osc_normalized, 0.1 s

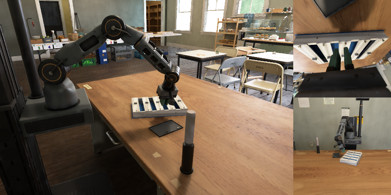R 561 -73 93, -2 39 -92, -99 8 6, 13. Base. Camera 103 -921 514, 36 85 -38, 92 -39 -2

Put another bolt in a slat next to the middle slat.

[-0.034, -0.124, -0.011, 0.127, -0.015, 0.034, 0.72, 0.000, 0.000, 0.000]
